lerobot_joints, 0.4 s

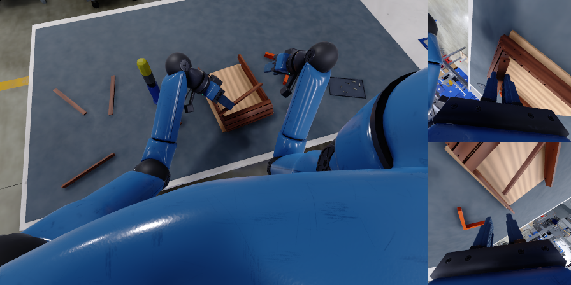R joints 30 9 127 25 -104 4, 510 -358 145, 60 12 -79, 25 91 32, 30. L joints -30 26 90 45 -105 -18, 443 -174 101, -28 -63 -73, 82 24 -52, 15. Torso joints 565. Base. Camera 85 -16 705, 35 -10 -93, -28 -96 0
{"right_j1.pos": 29.9, "right_j2.pos": 9.1, "right_j3.pos": 127.4, "right_j4.pos": 24.6, "right_j5.pos": -104.2, "right_j6.pos": 4.0, "right_grip.pos": 32, "left_j1.pos": -30.4, "left_j2.pos": 25.9, "left_j3.pos": 89.8, "left_j4.pos": 44.9, "left_j5.pos": -104.6, "left_j6.pos": -17.9, "left_grip.pos": 16, "t1.pos": 564.9, "forward.pos": 0.0, "left.pos": 0.0, "turn_left.pos": 0.0}

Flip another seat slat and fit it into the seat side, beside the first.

{"right_j1.pos": 25.5, "right_j2.pos": 9.5, "right_j3.pos": 125.8, "right_j4.pos": 1.2, "right_j5.pos": -95.6, "right_j6.pos": -0.1, "right_grip.pos": 32, "left_j1.pos": -36.3, "left_j2.pos": 33.2, "left_j3.pos": 79.9, "left_j4.pos": 34.2, "left_j5.pos": -107.5, "left_j6.pos": -29.6, "left_grip.pos": 9, "t1.pos": 564.9, "forward.pos": 0.0, "left.pos": 0.0, "turn_left.pos": 0.0}
